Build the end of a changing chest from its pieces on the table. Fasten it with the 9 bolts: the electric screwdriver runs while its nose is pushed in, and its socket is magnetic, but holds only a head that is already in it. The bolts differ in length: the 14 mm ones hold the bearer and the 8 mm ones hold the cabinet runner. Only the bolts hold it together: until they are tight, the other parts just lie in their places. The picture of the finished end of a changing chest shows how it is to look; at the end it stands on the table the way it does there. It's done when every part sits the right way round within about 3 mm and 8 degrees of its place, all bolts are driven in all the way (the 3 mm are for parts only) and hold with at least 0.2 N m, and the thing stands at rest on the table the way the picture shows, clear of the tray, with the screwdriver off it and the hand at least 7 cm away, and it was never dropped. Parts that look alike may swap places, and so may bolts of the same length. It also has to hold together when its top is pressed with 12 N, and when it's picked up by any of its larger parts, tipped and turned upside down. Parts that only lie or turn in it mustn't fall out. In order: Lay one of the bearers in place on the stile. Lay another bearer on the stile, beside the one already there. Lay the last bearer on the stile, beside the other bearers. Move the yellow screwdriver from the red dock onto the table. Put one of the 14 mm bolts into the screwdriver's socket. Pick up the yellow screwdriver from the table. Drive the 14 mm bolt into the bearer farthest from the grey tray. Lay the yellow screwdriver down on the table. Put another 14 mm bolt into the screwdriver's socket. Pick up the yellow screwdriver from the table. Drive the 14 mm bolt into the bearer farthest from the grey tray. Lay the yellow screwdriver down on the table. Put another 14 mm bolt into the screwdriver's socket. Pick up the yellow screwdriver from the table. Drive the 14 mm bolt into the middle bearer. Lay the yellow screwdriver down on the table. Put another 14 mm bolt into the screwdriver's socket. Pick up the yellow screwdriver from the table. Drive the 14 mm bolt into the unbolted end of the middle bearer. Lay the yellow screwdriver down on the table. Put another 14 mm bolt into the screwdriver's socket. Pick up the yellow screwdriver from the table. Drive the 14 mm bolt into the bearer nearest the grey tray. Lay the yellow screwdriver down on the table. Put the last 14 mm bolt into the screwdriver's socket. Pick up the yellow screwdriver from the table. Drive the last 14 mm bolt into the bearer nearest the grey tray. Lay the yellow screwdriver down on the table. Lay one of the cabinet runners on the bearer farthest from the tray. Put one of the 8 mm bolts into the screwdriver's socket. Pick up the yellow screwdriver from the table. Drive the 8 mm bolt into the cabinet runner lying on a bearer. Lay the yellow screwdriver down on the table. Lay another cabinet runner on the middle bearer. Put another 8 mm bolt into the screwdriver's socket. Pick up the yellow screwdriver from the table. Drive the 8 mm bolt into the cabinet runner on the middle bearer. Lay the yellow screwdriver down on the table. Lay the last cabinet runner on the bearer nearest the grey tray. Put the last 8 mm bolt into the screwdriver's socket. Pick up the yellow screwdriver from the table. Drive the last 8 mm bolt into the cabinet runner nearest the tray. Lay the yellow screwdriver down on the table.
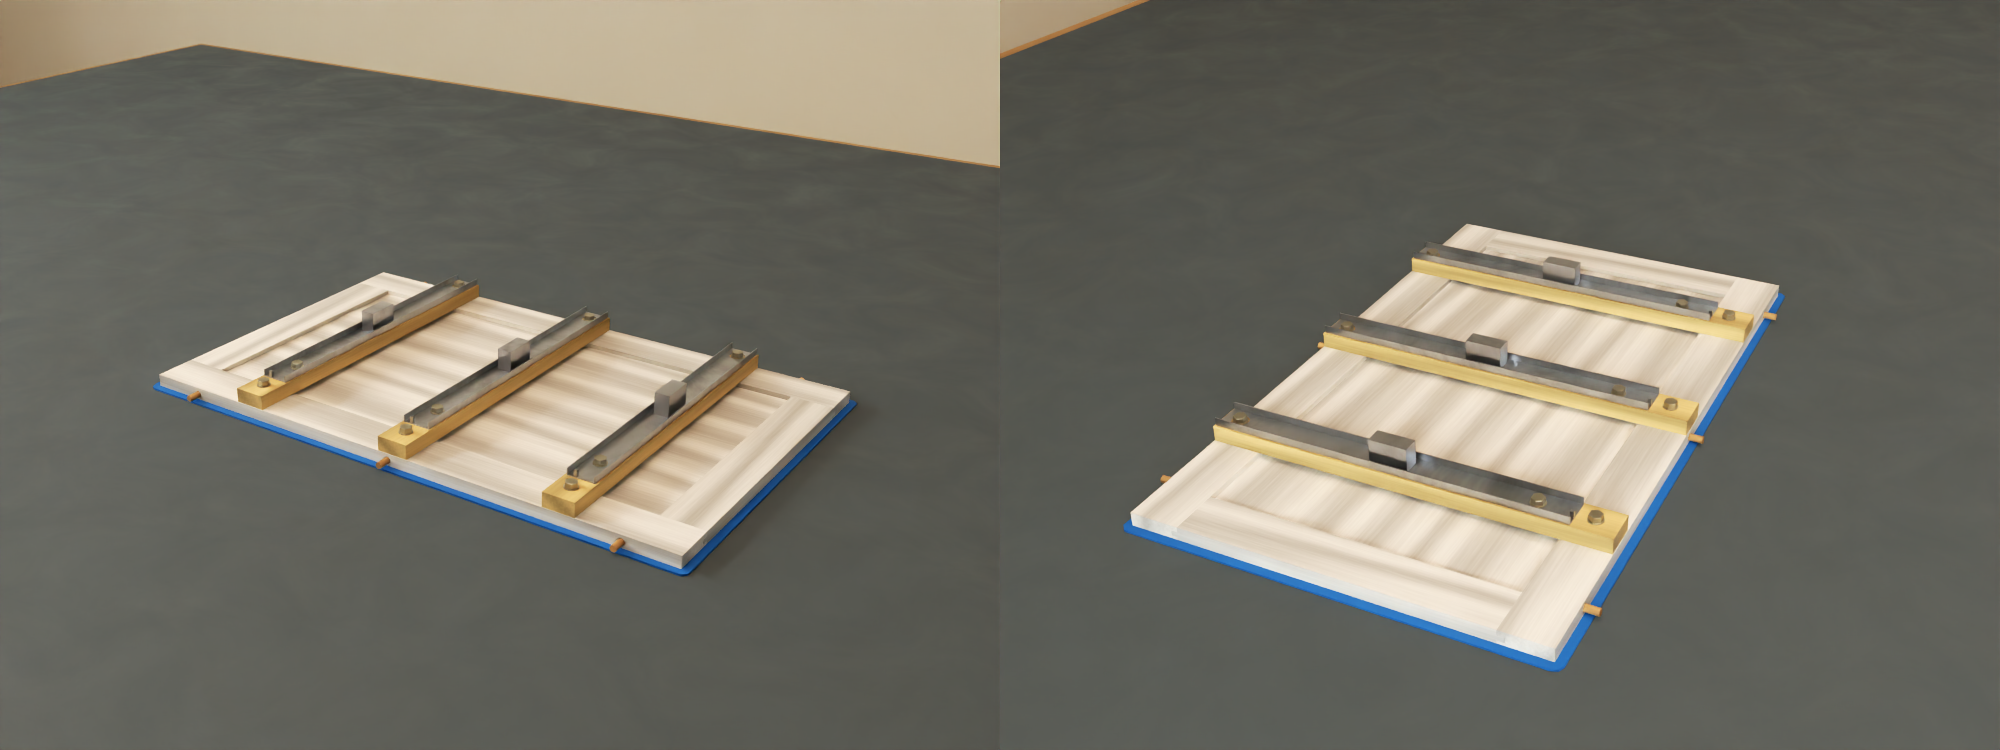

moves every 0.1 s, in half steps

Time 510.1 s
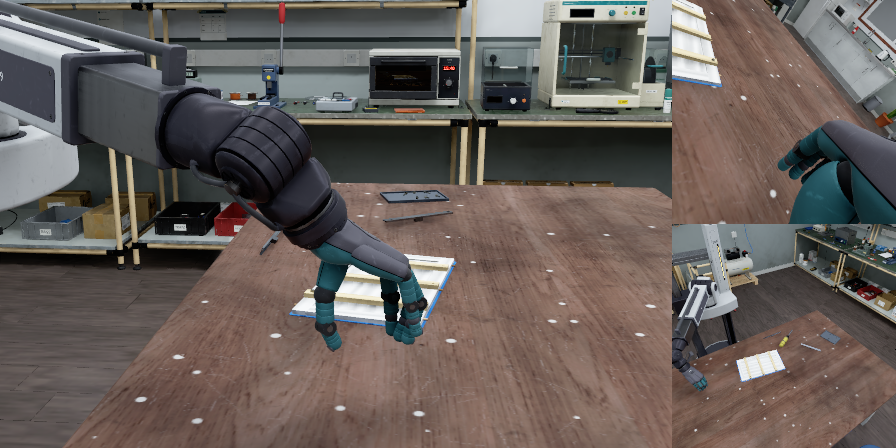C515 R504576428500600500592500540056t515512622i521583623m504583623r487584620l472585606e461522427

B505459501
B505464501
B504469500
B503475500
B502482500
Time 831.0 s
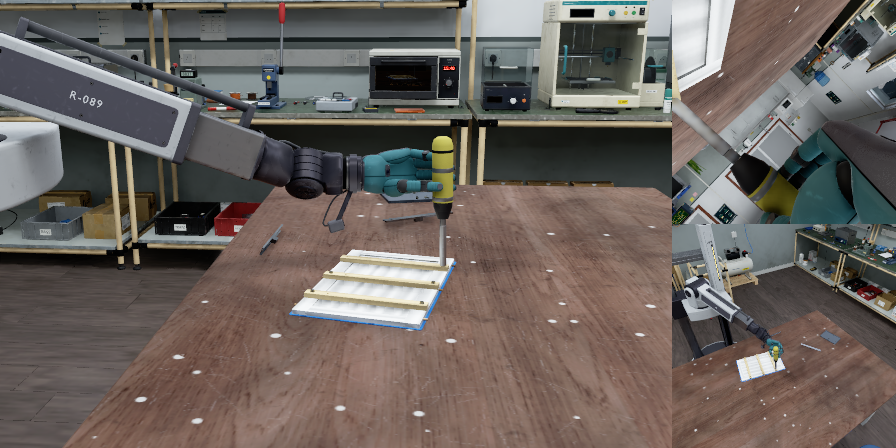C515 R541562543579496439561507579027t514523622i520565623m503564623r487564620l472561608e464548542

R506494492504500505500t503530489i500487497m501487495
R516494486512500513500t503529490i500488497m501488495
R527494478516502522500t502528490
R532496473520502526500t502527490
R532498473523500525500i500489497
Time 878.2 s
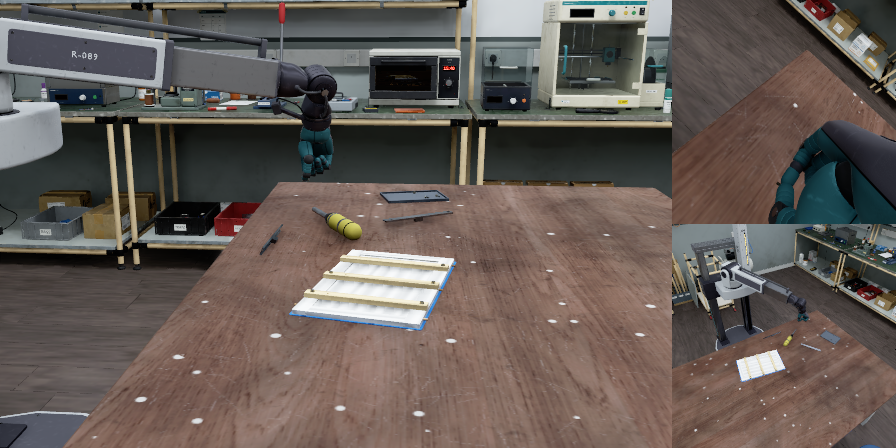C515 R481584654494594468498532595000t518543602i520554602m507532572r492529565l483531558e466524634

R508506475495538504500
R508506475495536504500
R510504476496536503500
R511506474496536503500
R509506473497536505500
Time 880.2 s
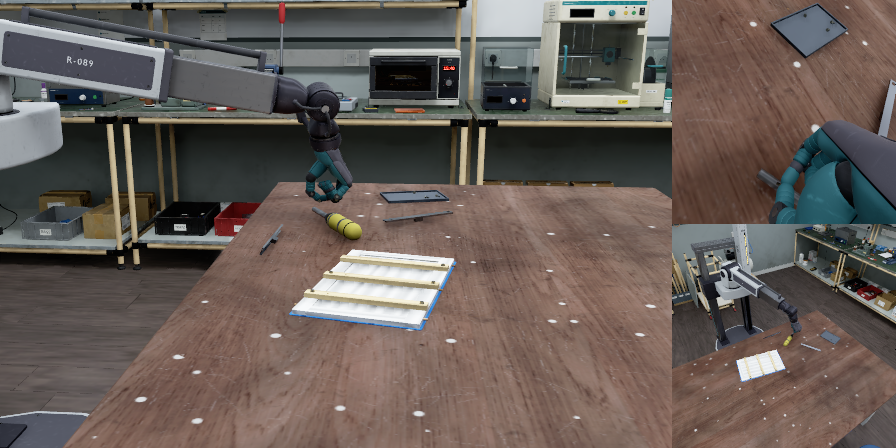C515 R487591633452588498580545539000t518543602i520554602m507532572r492529565l483531558e467530613

hold
R501500498502500501500
hold
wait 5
R500500500499500502500
R498502504497500505500
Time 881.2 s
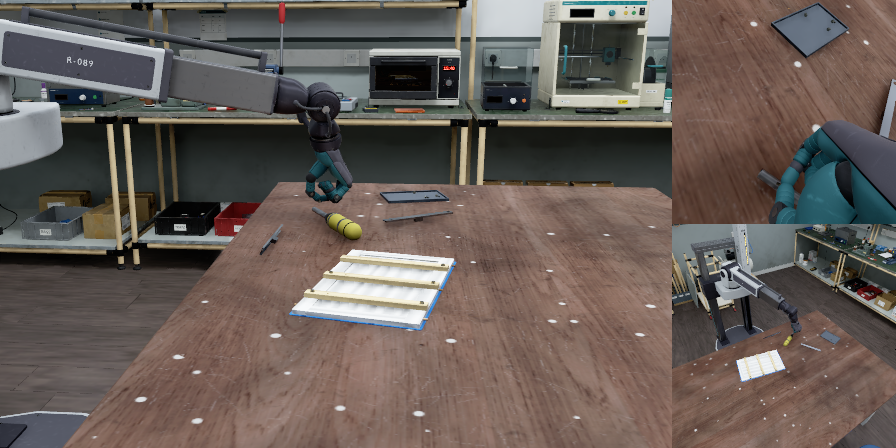C515 R487591633451587498580546539000t518543602i520554602m507532572r492529565l483531558e467530613

R497502510495500511500
R495504515495502515500
R492504521494500517500
R491506522493500519500
R494506521491500518500
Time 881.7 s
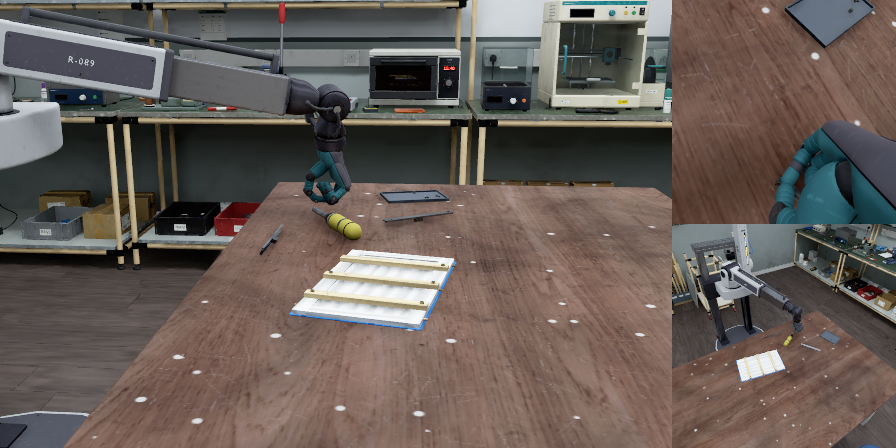C515 R485592637440580494573558536000t518543602i520554602m507532572r492529565l483531558e472531620

R494508520492500516500
R494510517496500512500
R495514513499500506500
R497516505
R500514500
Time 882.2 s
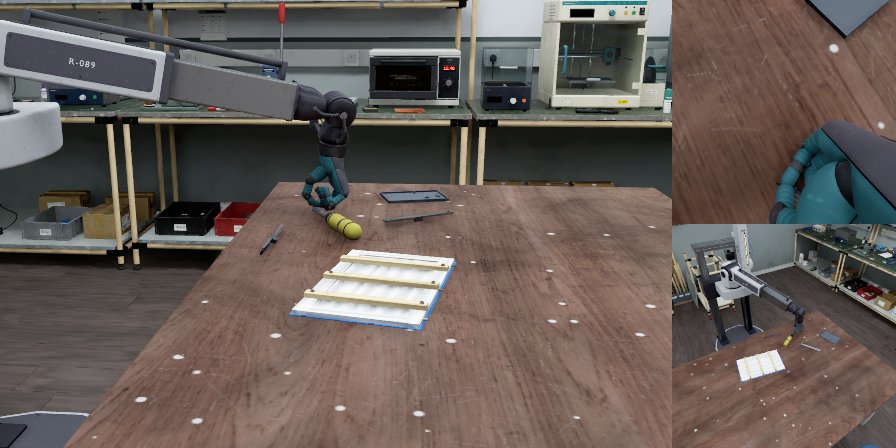C515 R483595641433574491568565534000t518543602i520554602m507532572r492529565l483531558e476535625

R502510496
R503506495
R503502495
hold
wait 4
Rt500504498
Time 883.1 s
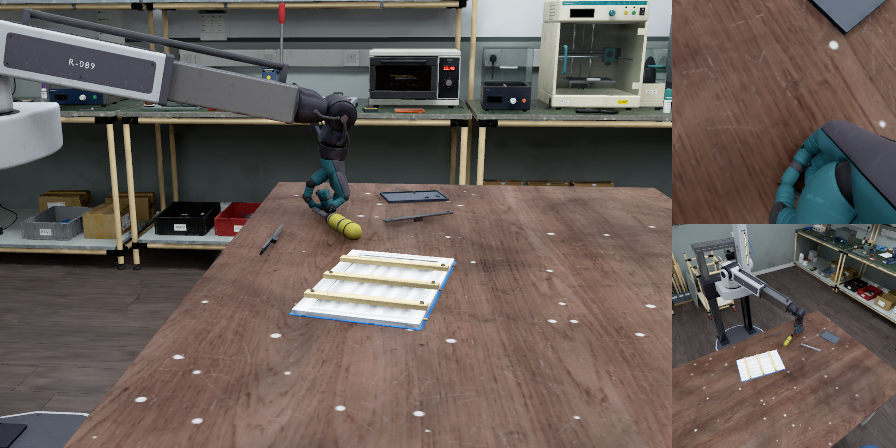C515 R484596641434574491568565534000t518543602i520554602m507532572r492529565l483531558e476536625

R501500498499500502500t500505497i501496498
R502500496m500500499r500500498l501500500
R503500495
Rm500500498
R502498496
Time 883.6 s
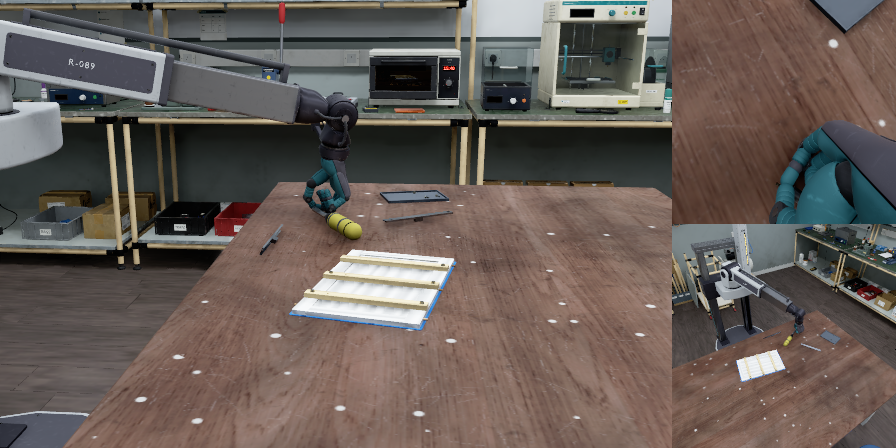C515 R484596641433574491567566534000t518543603i520554602m507532571r492529565l483531557e476536625

hold
R502496496r499500498
hold
R500498496504500493500
R497500496507500486500
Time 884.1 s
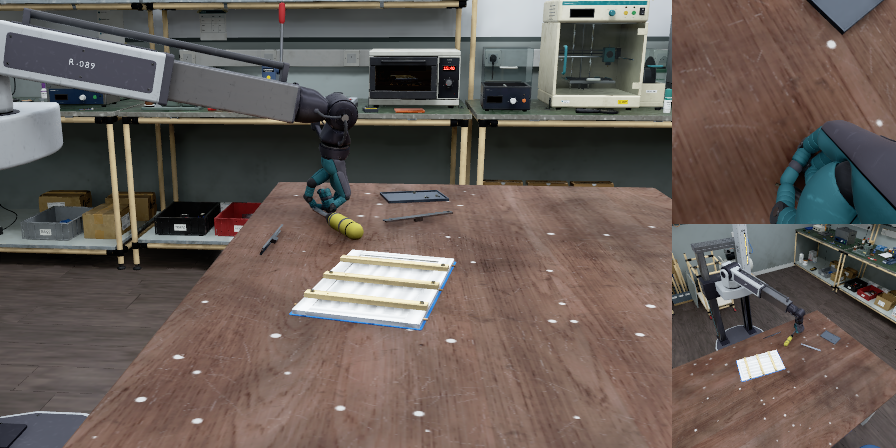C515 R484596640434575491569564534000t517544602i520554603m507532570r492529565l483531557e476536624

R497500496509500482500t501505497
R501500498510500480500
R501500498508500479500
R501500498508500479500
R499498497510500480500i501495497
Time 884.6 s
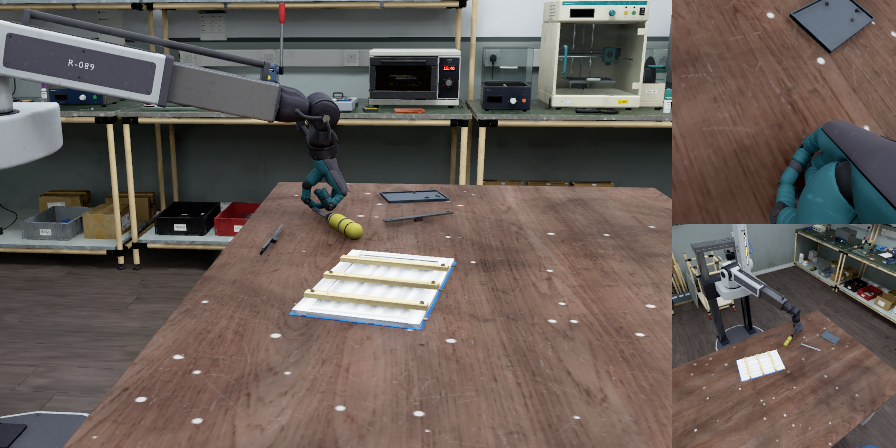C515 R484596640447585497578550538000t517543602i520554603m507532570r492529564l483531557e466535620

R499498497510500480500
R497498496507500481500
R497500496507500481500
R499502497510500480500
R501502498510500480500
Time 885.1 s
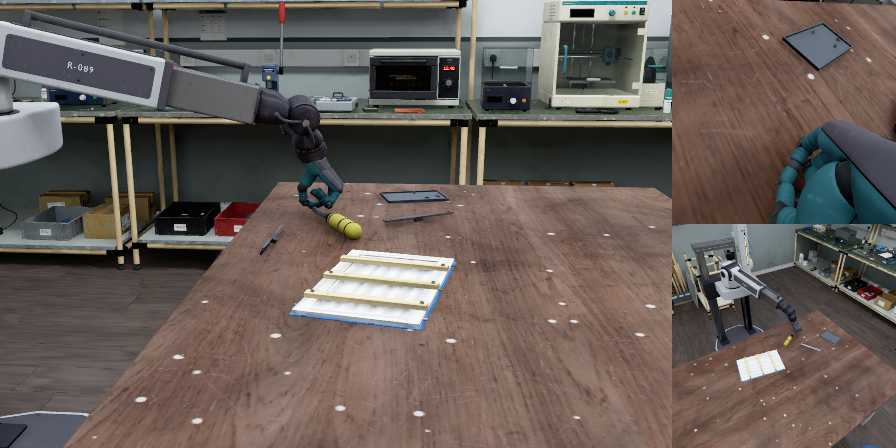C515 R484597640463593504585532542000t518544602i521554603m507532570r492529564l483531557e456536616

R501502498510500480500i500495496
R501500498507500481500
R499498497507502481500
R497498496510500480500
R498498495510500480500
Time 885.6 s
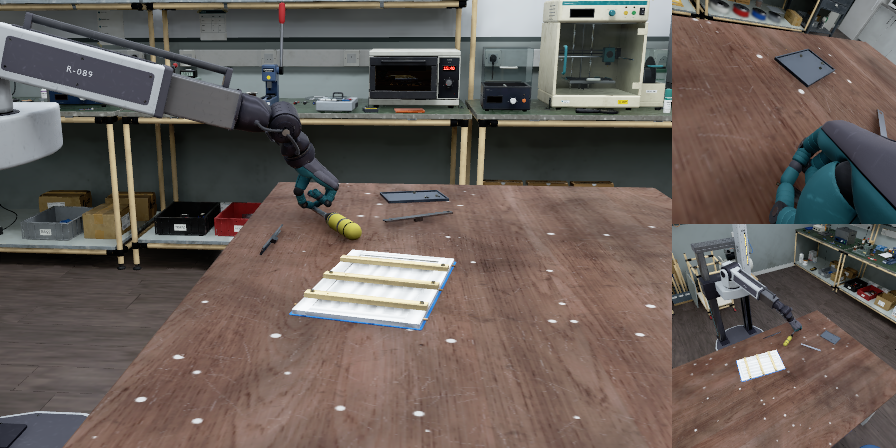C515 R485597640482598512589511544000t518543603i520554602m507532570r492529564l483531557e447538612

R498502495510500480500
R500502496510500480500
R501502498509500482500
R501500498507500481500
R503500499508500479500
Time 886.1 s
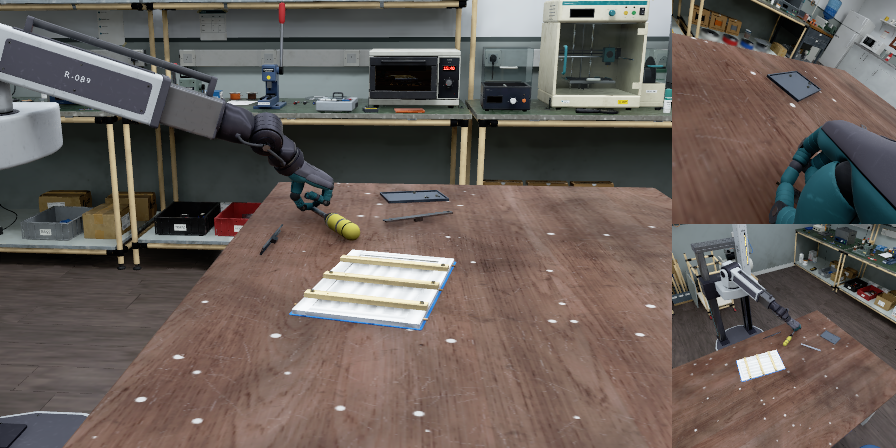C515 R485597640499598520589492544000t518543603i520554602m507532570r492529564l483531557e440542609

R501498498510500480500
R499498497510500480500
R497500496510500480500
R497502496510500480500
R499502497509500482500
